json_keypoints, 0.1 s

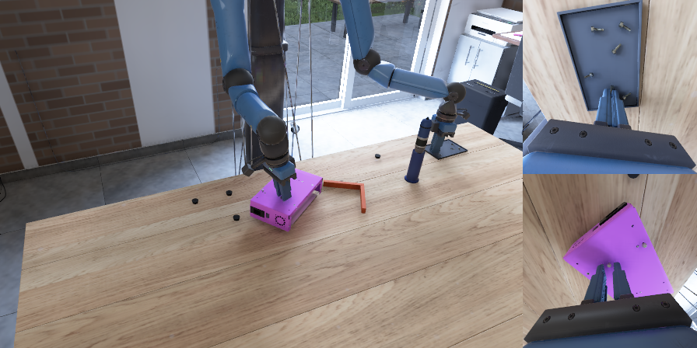R 521 -200 846, -3 20 -98, -98 -19 -1, 16. L 392 487 776, -1 -5 -100, 97 -25 1, 2. Base. Camera 1356 -606 1547, -77 31 -56, 37 93 0
{"right": {"points": [524.4, -224.3, 962.9, 538.7, -196.3, 845.7, 503.2, -203.2, 845.3]}, "left": {"points": [392.8, 493.5, 895.6, 402.6, 484.7, 775.8, 381.1, 490.3, 775.7]}, "base": [0.0, 0.0, 0.000]}

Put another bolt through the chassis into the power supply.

{"right": {"points": [524.6, -224.2, 964.6, 538.9, -196.3, 847.4, 503.4, -203.2, 847.0]}, "left": {"points": [392.5, 492.8, 897.2, 403.1, 483.6, 777.5, 380.1, 489.6, 777.3]}}
